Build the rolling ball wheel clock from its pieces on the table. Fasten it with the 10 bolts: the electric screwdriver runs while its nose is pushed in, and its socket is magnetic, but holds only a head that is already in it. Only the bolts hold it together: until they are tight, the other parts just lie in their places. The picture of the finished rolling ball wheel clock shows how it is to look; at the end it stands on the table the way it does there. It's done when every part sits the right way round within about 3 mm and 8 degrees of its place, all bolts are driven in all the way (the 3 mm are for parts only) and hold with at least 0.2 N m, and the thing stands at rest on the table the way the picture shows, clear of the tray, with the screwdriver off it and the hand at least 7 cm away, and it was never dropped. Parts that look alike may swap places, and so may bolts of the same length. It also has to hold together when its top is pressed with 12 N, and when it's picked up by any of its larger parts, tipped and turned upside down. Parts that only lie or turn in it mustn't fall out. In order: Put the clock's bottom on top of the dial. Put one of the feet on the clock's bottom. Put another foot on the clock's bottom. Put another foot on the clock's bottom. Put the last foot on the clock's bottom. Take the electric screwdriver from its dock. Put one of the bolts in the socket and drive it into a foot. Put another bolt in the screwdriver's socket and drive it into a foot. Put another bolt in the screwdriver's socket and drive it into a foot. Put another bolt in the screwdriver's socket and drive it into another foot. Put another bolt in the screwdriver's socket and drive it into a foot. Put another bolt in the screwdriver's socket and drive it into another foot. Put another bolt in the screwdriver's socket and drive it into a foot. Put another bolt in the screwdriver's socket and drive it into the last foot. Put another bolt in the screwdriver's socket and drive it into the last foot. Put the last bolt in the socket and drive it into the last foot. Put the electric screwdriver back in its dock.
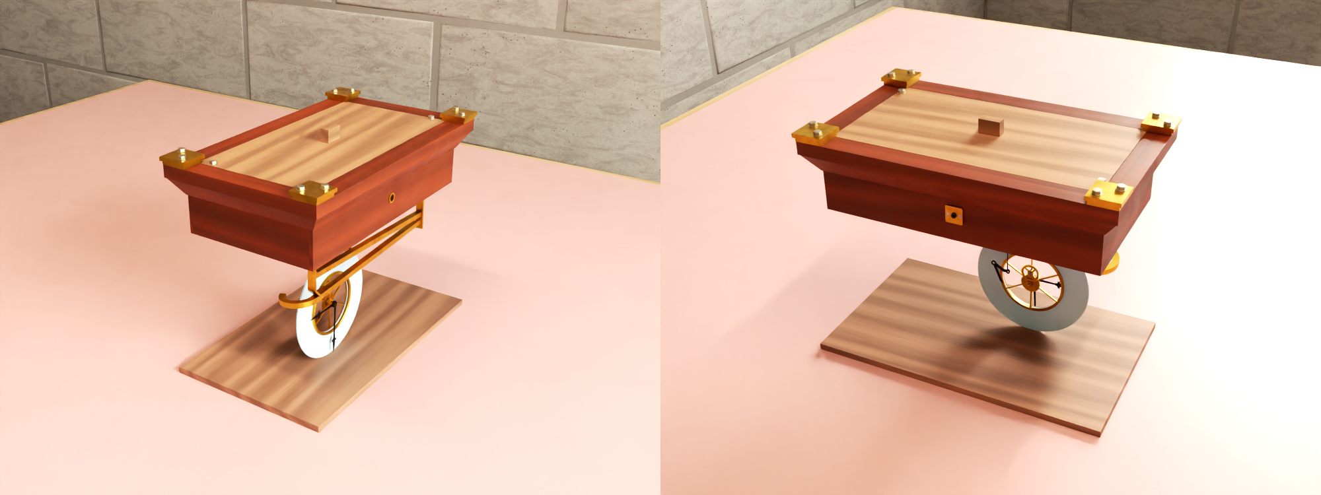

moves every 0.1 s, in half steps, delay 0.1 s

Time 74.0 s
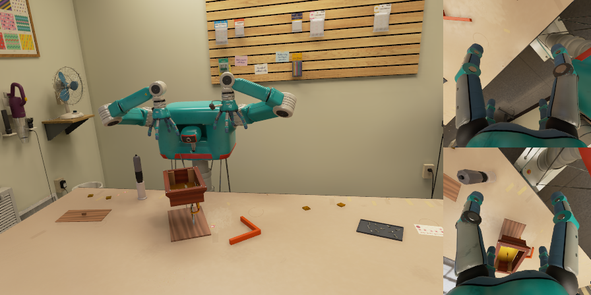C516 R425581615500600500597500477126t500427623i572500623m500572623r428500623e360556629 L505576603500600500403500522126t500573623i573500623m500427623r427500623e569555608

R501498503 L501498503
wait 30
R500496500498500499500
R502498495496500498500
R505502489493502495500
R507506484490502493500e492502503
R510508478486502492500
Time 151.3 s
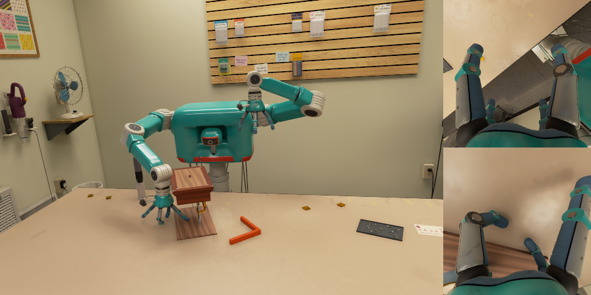C516 R429661550495600501520500598040t500473611i596500608m500526611r401500605e392578602 L533576591500600500401500515126t500573623i573500623m500427623r427500623e598555597

Rr504500504
hold
L501496503
Rr503500502
hold
Rr503500503
Rr504500503
hold
Rr502500501
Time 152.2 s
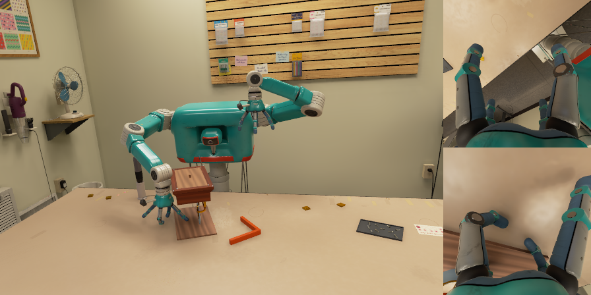C516 R429661550496600501520500598040t500473611i596500608m500526611r403500608e392578602 L533576591500600500401500515126t500573623i573500623m500427623r427500623e598555597

hold
Rr503500502
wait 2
Rr504500503
Rr504500503
R499498502
hold
R497498501r503500503
R496496500
R494496499
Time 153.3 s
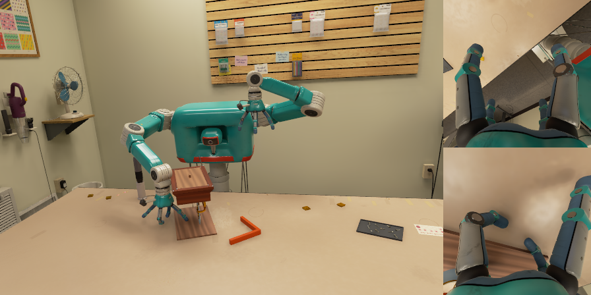C516 R429661550495600501520500598040t500473611i596500608m500526611r404500608e391578602 L533576591500600500401500515126t500573623i573500623m500427623r427500623e598555597

R494494499r502500502
R494492499r499500499
R489490500r498500498
R488488497
R485488495
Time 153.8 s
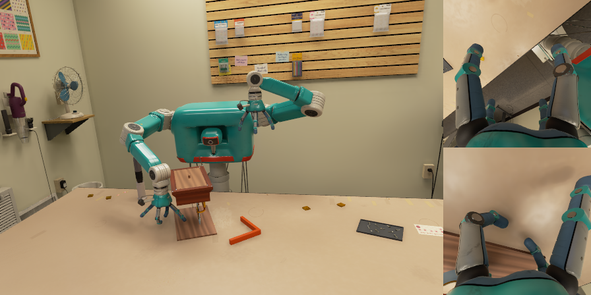C516 R426660549495600501520500598040t500473611i596500608m500526611r405500609e390577602 L533576591500600500401500515126t500573623i573500623m500427623r427500623e598555597

R480490491r499500500
R479492488502500501500
R477494483501500503500
R473498482
R469498480499498502500
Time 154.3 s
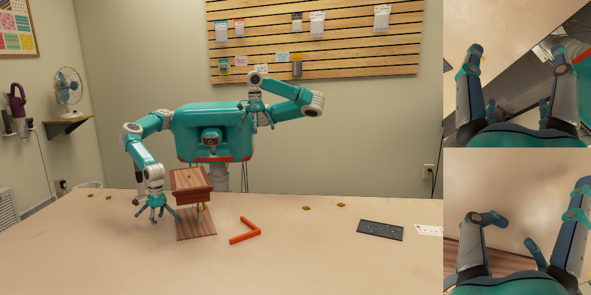C516 R421659545494600501520500598040t500473611i596500608m500526611r403500608e390578602 L533576591500600500401500515126t500573623i573500623m500427623r427500623e598555597

R471500481
R479502484
R486500492501500503500
R493500497
R498500499
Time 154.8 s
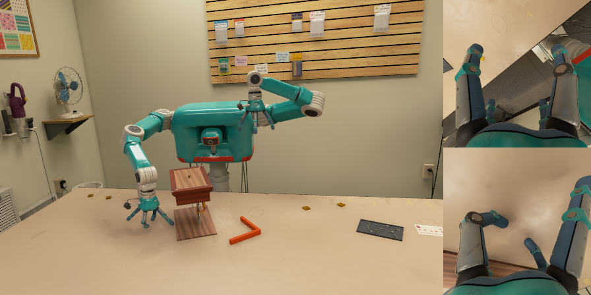C516 R415659541492600502519500598040t500473611i596500608m500526611r404500609e392580602 L533576591500600500401500515126t500573623i573500623m500427623r427500623e598555597

R500500500
hold
hold
hold
hold
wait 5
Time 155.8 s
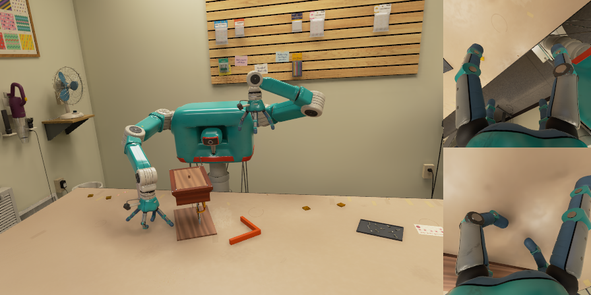C516 R415660541492600502519500598040t500473611i596500608m500526611r404500609e392581602 L533576591500600500401500515126t500573623i573500623m500427623r427500623e598555597

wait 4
R499498502
hold
R501498503
R502498501
hold
R501500503
hold
R501500503
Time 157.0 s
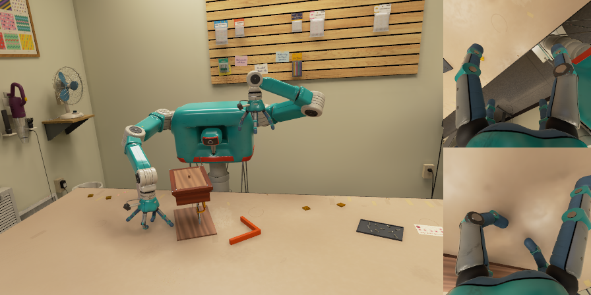C516 R415661541492600502519500598040t500473611i596500608m500526611r404500609e392581602 L533576591500600500401500515126t500573623i573500623m500427623r427500623e598555597

hold
R501500503
hold
R500498500
R500498500
